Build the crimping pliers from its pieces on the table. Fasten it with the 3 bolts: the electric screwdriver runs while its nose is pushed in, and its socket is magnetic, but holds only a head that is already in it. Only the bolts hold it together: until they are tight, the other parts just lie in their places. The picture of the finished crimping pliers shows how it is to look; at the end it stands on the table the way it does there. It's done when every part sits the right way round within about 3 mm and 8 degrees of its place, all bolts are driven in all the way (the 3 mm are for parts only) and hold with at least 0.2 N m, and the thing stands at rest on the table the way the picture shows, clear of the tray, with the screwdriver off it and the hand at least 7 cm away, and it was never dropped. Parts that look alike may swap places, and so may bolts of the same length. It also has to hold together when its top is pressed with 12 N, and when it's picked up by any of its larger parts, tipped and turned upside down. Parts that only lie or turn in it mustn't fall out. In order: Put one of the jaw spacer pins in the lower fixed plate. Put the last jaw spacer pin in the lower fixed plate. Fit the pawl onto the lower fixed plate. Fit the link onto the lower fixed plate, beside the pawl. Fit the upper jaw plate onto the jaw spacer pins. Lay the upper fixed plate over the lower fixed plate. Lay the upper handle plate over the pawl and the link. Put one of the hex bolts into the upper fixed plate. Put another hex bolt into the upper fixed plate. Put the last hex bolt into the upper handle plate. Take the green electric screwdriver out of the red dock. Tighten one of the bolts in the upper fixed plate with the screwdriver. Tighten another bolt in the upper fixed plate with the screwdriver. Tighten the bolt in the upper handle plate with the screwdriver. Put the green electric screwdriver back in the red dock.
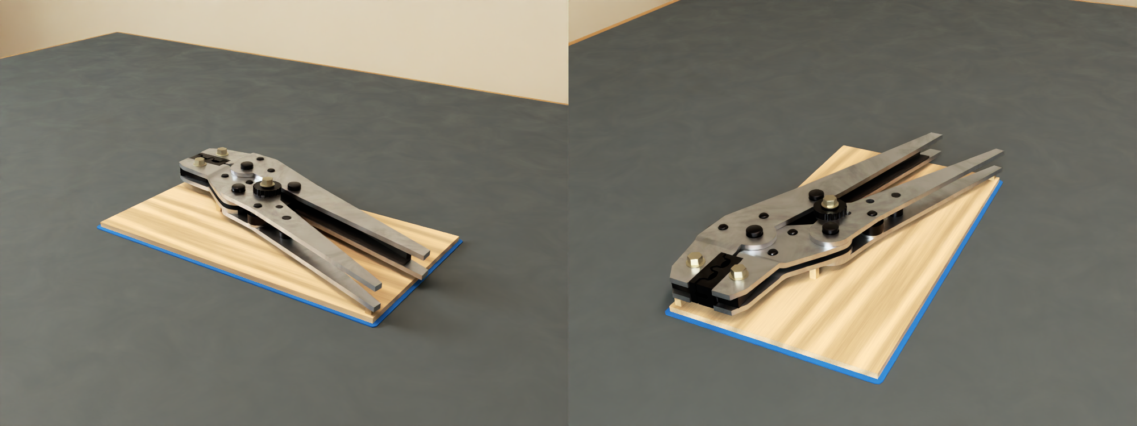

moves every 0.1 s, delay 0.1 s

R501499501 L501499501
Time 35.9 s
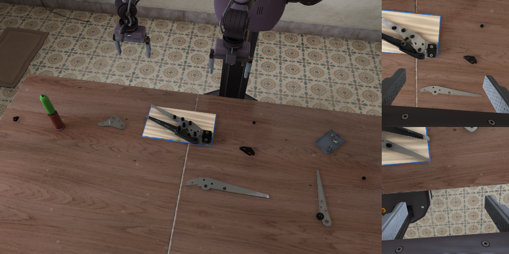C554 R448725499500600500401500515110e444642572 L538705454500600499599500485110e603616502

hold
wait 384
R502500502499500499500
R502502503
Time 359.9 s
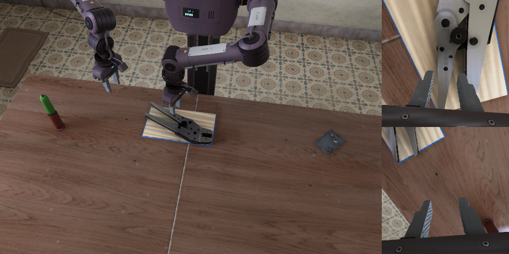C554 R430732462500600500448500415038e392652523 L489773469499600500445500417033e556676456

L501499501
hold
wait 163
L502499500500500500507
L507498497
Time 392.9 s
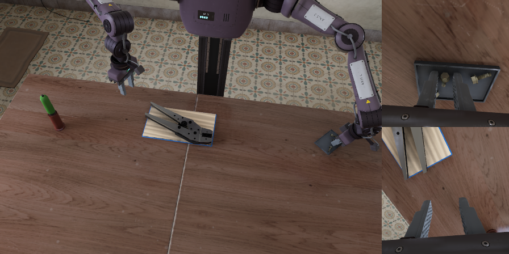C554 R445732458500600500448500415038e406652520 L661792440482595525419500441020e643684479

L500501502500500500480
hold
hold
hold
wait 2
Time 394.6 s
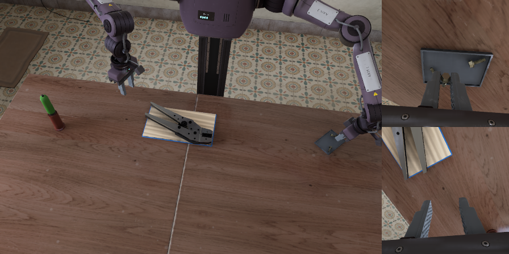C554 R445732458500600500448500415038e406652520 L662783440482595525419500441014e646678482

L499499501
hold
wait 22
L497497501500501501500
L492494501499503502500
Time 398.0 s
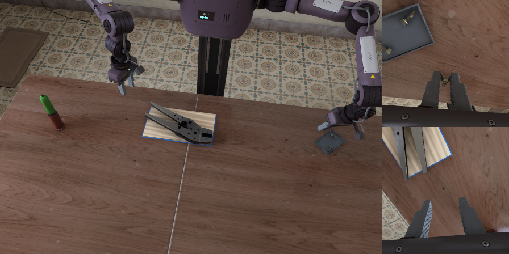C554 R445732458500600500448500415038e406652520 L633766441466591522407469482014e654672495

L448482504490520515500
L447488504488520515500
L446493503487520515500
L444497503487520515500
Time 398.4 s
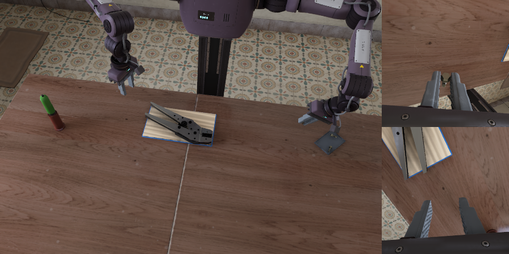C554 R445732458500600500448500415038e406652520 L610759443453586521416449518014e655672498

L442499503486520515500
L443499504484519516500e497500493
Re501499498 L445499505483519516500
L447499505483518515500e496501491
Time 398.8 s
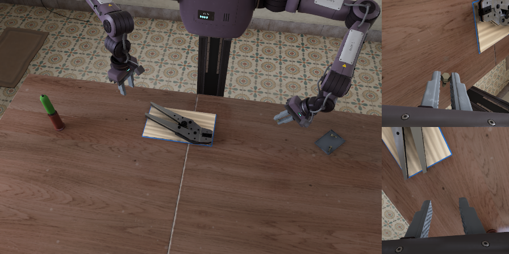C554 R445732458500600500448500415038e406651519 L585758444440578519440440553014e654674496

L447499505482517515500
L447499504481517515500
L447506505482516514500
L448509502481515514500
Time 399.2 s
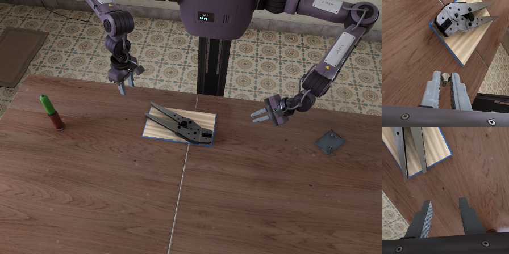C554 R445732458500600500448500415038e406653520 L562759446429568517471449581014e651675489

L448512502480514514500
L449515503480513513500
L452518504480512513500
L457518504481510512500
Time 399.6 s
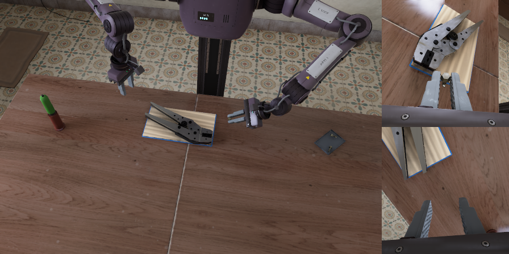C554 R445732458500600500448500415038e406653520 L538764447419557516499472596014e642682478

L464518504483508510500
L473520503488506507500
L482521502493503504500
L492519500496501502500
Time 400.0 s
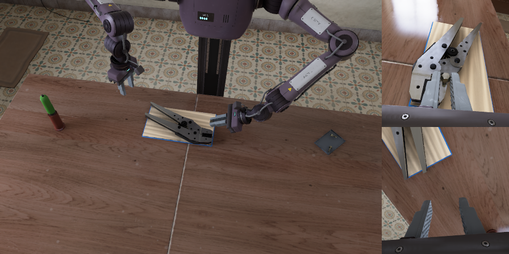C554 R444732458500600500448500415038e406653520 L524772449414549514513494599014e634690471

L498516500
L501511501
L501506501
hold
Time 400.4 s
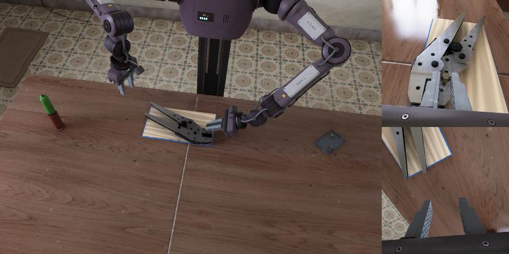C554 R445732458500600500448500415038e406653520 L523779448414548514514497599014e632693470

hold
hold
hold
R501499501
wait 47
L500500501
L500501500
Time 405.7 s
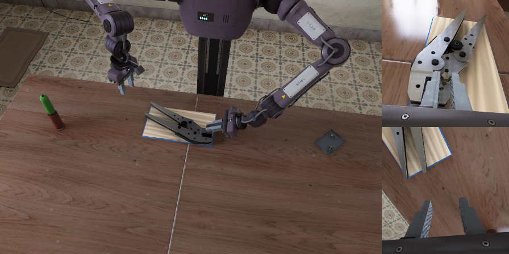C554 R445732458500600500448500415038e406653520 L523779448414549513514497599014e632693470

L500503499
L499503499
L500503500
L501502501
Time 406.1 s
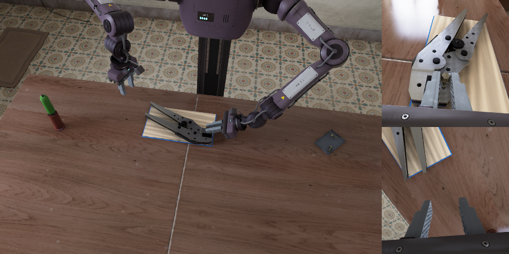C554 R445732458500600500448500415038e406653520 L522780448414548513514497599014e631694470

L501502501
hold
L500501501
hold
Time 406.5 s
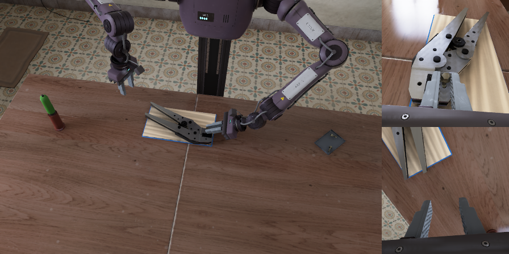C554 R445732458500600500448500415038e406653520 L522781448414548513514497599014e631694470

hold
L501500501
L501501501
hold
L500502501
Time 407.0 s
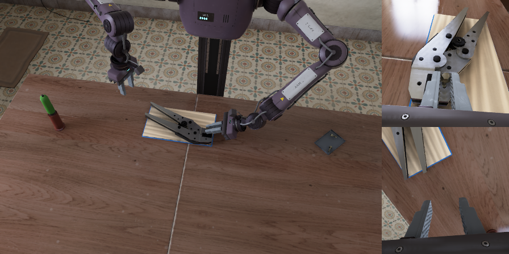C554 R445732458500600500448500415038e406653520 L522782448413548513514497599014e631695470

L500503501
L500499501500500500500
L501500501
hold
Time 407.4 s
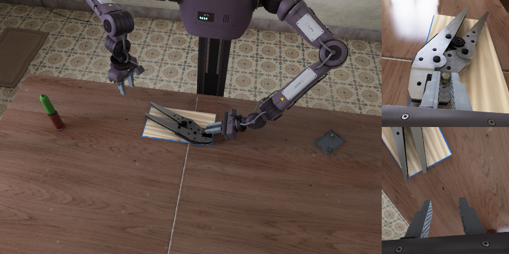C554 R445732458500600500448500415038e406653520 L522782448413548514514497599014e631695470

hold
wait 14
L501500501500500499500
hold
L502501501
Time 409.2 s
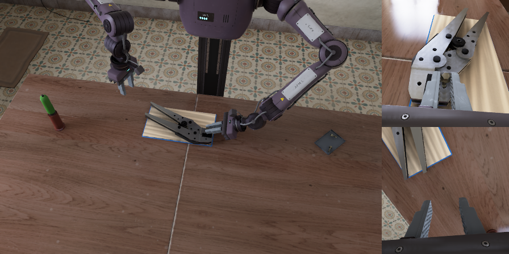C554 R445732458500600500448500415038e406653520 L522782448414548513514497599014e631694470

hold
L501501501
L501501501
L501501502
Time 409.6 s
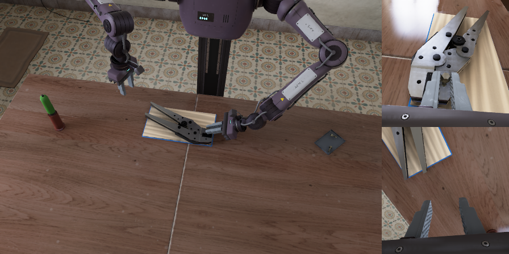C554 R445732458500600500448500415038e406653520 L523782448414548514514497599014e631695470

L500501502
L500502501
hold
L500500500
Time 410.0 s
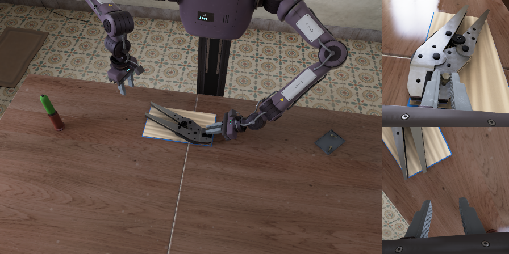C554 R445732458500600500448500415038e406653520 L523783448414549513514497599014e630695470

L500501500
L500501499
L501502500
L502502500
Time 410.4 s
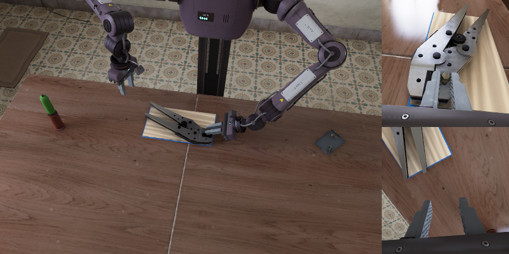C554 R445732458500600500448500415038e406653520 L522784448413548514514497599014e630696470

hold
hold
L502502501
L502502502
hold
L501502501
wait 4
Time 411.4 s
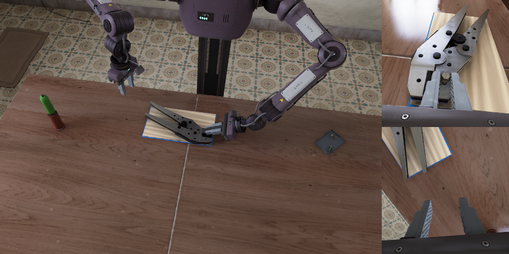C554 R445732458500600500448500415038e406653520 L522784448413548514514497599014e630696470

Le506517512
hold
hold
hold
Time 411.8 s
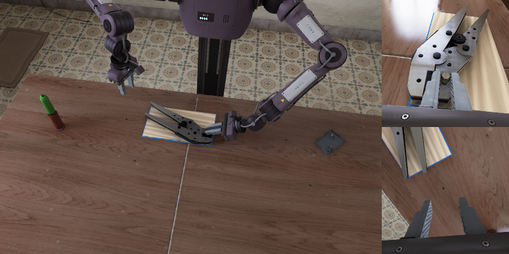C554 R445732458500600500448500415038e406653520 L522784448413548514514497599014e632700473

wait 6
L501502501500500499514
L501501501500500499506
hold
L500500501
L501498500
L502493500
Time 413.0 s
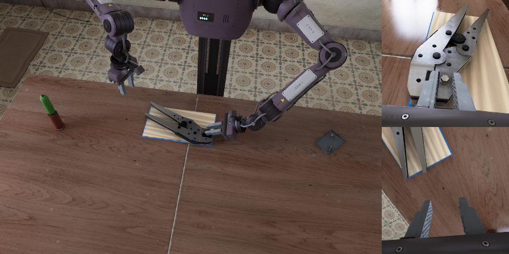C554 R445732458500600500448500415038e406653520 L522784448414549514514497599020e632699473

L504487500
L506483501
L506480502
L505482502
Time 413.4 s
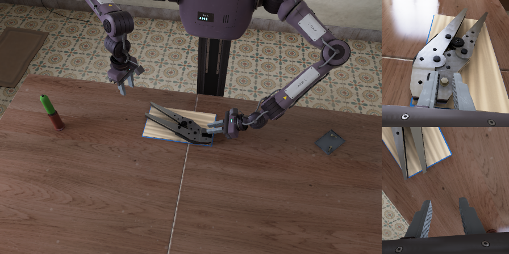C554 R445732458500600500448500415038e406653520 L524778447414549513514497599020e636695475

L504485501
L502491500
L501496500
hold
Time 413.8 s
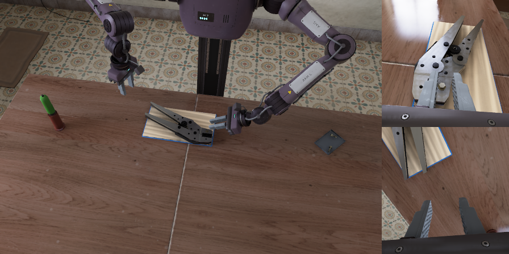C554 R445732458500600500448500415038e406653520 L526773448414549514514497599020e638693476

hold
hold
hold
L500500501
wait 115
R500498501 L501498501
R500493501e501493498 L501493501e498494498
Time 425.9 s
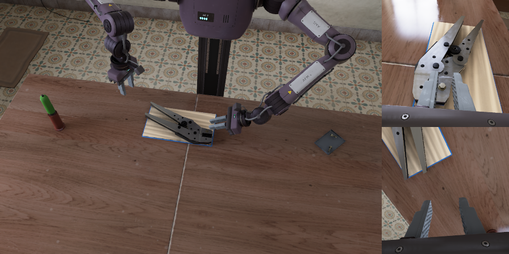C554 R445732458500600500448500415038e406653520 L526772447414549514514497599020e638693476

R501486501e501485497 L500486501e498486498
R501479502e501478497 L500479501e497479498
R501474502e501473497 L500474501e498475498
R500471501e501471497 L500471501e498472499
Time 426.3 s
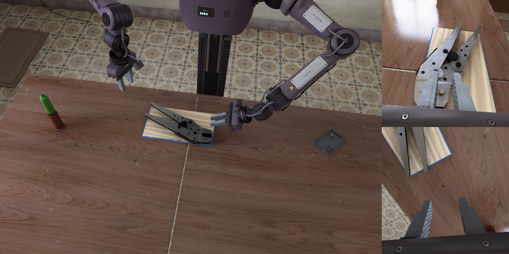C554 R445723458500600500448500415038e406644520 L526763447414549514514497599020e638684475

R500472501e500471497 L501473501e498473499
R501475501e500474496 L501475501e497476500
R501481501e499480496 L500481501e497482500
R500489501 L500489501
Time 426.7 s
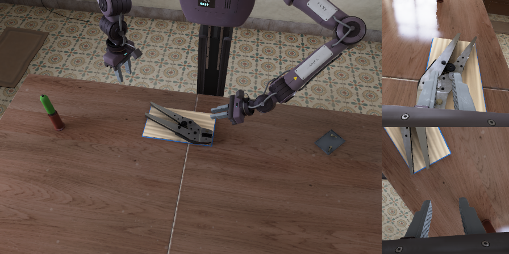C554 R445712458500600500448500415038e406633520 L526753447414549513514497599020e638674475

hold
hold
hold
hold
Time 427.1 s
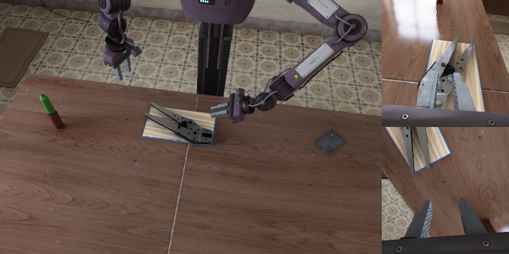C554 R445712458500600500448500415038e406633520 L526752447414549514514497599020e638673475

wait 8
L503500501501499499500
L508503502504498496500
L516505502507495492500
L526507501511490487500
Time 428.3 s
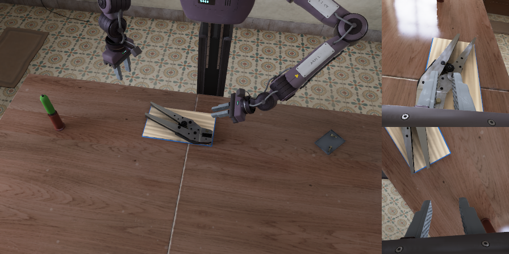C554 R445712458500600500448500415038e406633520 L529753448417553513509490599020e639672477

L536508501515486482500
L544507503518482479500
L550509503518479478500
L551512502516477478500
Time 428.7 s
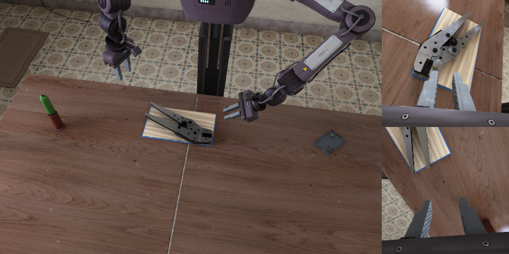C554 R445712458500600500448500415038e406633520 L545757448430571510482470593020e646666483

L551512501515475477500
L550510501513474477500
L549508502511473478500
L549505503509472479500e504492506
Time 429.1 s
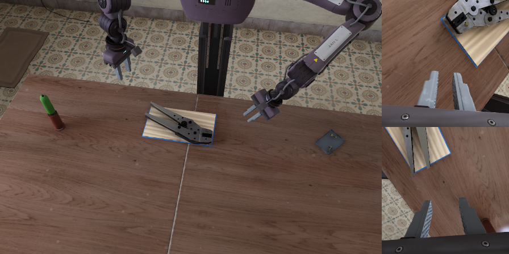C554 R445712458500600500448500415038e406633520 L568762448455589504438465570020e650663489

L549503502506471479500
L550504501504470479500
L550504501502469480500
L551503501499469481500
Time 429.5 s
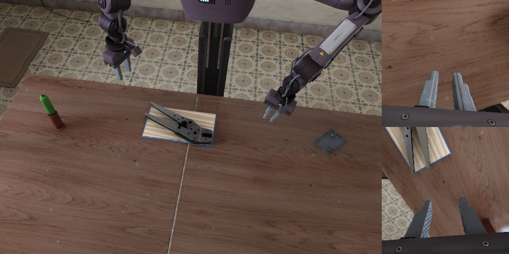C554 R445712458500600500448500415038e406632520 L590764448484599498406486531020e652661492

L552503501497469481500
L554503501495469481500
L553503500492469481500
L552504500490469482500
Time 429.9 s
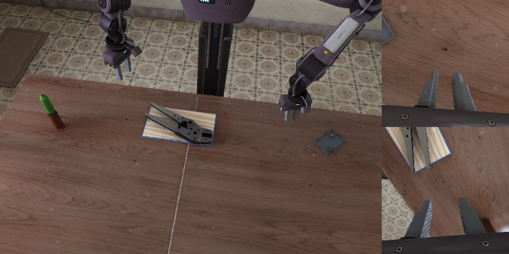C554 R445712458500600500448500415038e406632520 L616765448519598491404516477020e654661495

L552507501488470483500
L552510502485471483500e497504494
L551512502483472483500
L550512501481473484500
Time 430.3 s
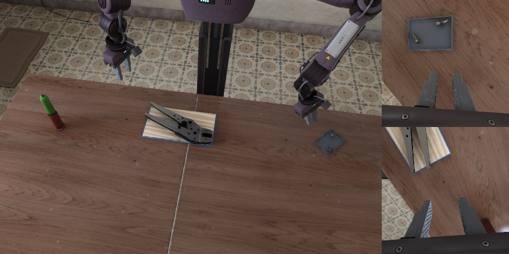C554 R445712458500600500448500415038e406633520 L636769448544589486426527438020e653663494

L547514502480476485500
L543516501480479486500
L535517501483484489500
L522517502488490493500
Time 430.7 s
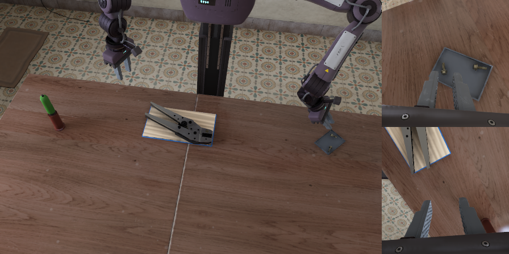C554 R445711458500600500448500415038e406633520 L656775448567572482458516411020e650668490

L512515503493494496500
L504511502
L500507501
L499503501500500500500
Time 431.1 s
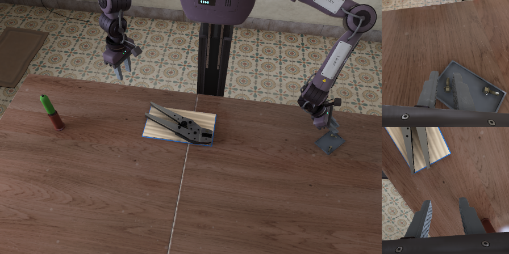C554 R445712458500600500448500415038e406633520 L661781449572567481466510406020e648672488

hold
hold
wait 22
L500501501
L500504501
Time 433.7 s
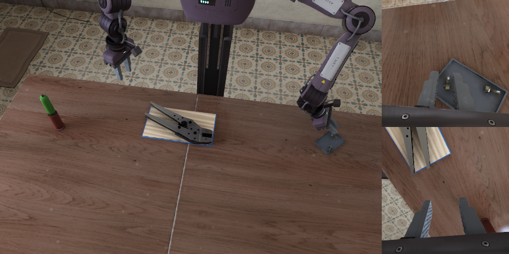C554 R445712458500600500448500415038e406633520 L661782449572567481466510406020e648672488

L500508501
L500511500
L499513499
L499512499499500499500
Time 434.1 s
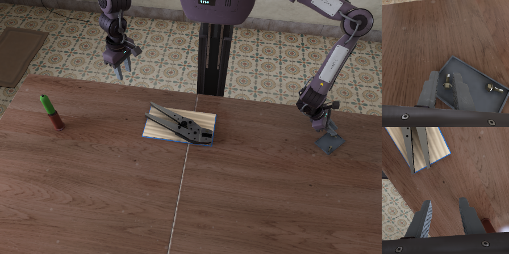C554 R445712458500600500448500415038e406633520 L661786448572567481466510406020e646675486

L499510500
L500506500
L500503501
L499501501
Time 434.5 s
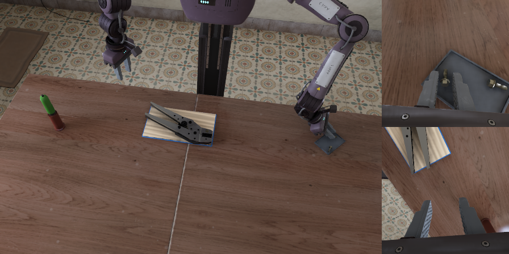C554 R445712458500600500448500415038e406633520 L661791448572566481466510406020e644678484

hold
L500499500500500500480
hold
hold
hold
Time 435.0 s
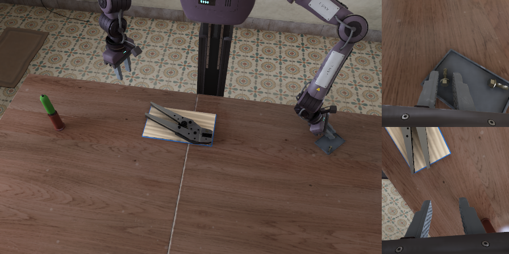C554 R445712458500600500448500415038e406633520 L661791448572566481466510406020e644678484

hold
hold
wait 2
L500497502
L500492502
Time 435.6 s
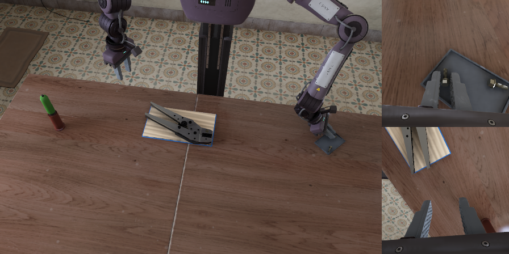C554 R445712458500600500448500415038e406633520 L661791448572566481466510406014e644677484

L500488501
L500484500e503491502
L499482501
L500484501
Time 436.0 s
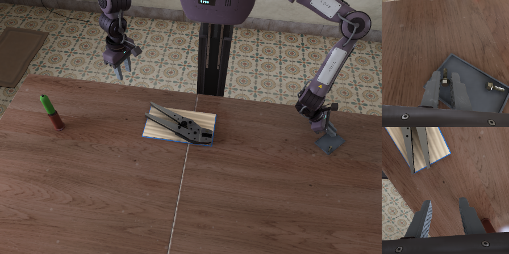C554 R445711458500600500448500415038e406632520 L660785448572566481466510406014e646673486

L500489502
L500493501
hold
hold
